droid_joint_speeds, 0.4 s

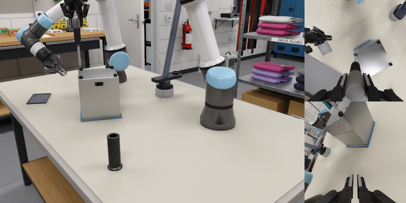R joints -21 9 114 78 63 73, 444 -307 905, -42 65 -64, 82 -3 -57, 8. L joints 43 19 59 79 91 77, 429 -103 1168, 2 0 -100, -56 83 -1, 34. Camera 964 1124 1275, -58 -74 -35, -79 62 0

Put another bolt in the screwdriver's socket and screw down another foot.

[0.36, 0.27, -0.28, 0.35, 0.63, 1.19, 0.89, 0.00, -0.01, 0.03, 0.02, 0.00, 0.00, 0.72]
